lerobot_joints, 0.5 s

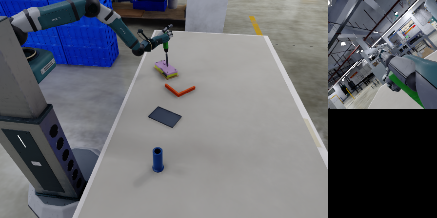R joints 49 76 71 -64 81, 610 -575 1002, 98 -21 0, -21 -96 20, 0, tips 67 95 79, 22 46 79, 5 45 77. Torso joints 710. Base. Camera -728 -731 1551, 74 10 -66, 13 -99 0
{"j1.pos": 48.8, "j2.pos": 75.8, "j3.pos": 70.8, "j4.pos": -63.6, "j5.pos": 81.0, "grip.pos": 0, "thumb_x.pos": 66.9, "thumb_y.pos": 94.5, "thumb_z.pos": 79.2, "index_x.pos": 21.7, "index_y.pos": 45.6, "index_z.pos": 79.1, "middle_x.pos": 4.6, "middle_y.pos": 44.7, "middle_z.pos": 77.5, "t1.pos": 710.3, "forward.pos": 0.0, "left.pos": 0.0, "turn_left.pos": 0.0}

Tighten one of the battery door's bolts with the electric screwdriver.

{"j1.pos": 50.2, "j2.pos": 75.3, "j3.pos": 71.4, "j4.pos": -63.5, "j5.pos": 87.3, "grip.pos": 0, "thumb_x.pos": 63.8, "thumb_y.pos": 95.6, "thumb_z.pos": 79.5, "index_x.pos": 22.5, "index_y.pos": 45.4, "index_z.pos": 73.5, "middle_x.pos": 4.7, "middle_y.pos": 44.7, "middle_z.pos": 71.1, "t1.pos": 710.2, "forward.pos": 0.2, "left.pos": 0.0, "turn_left.pos": 0.0}
